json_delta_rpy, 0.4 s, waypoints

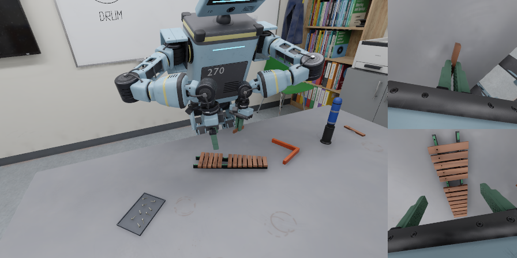R 451 -208 144, 1 15 -99, -92 39 5, 104. L 276 -3 52, -1 -9 -100, -90 -43 5, 6. Base. Camera 1098 -487 585, -84 25 -49, 32 95 -7

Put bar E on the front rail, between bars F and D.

{"right": {"position": {"x": -1.0, "y": 67.7, "z": 37.3}, "rotation": {"roll": 13.7, "pitch": -4.0, "yaw": 10.0}, "grip": 0.93}, "left": {"position": {"x": 60.2, "y": 11.0, "z": 45.2}, "rotation": {"roll": -13.8, "pitch": 7.6, "yaw": 21.2}, "grip": 0.00}, "base": {"forward": 0.0, "left": -0.4, "turn_left": 0.0}}
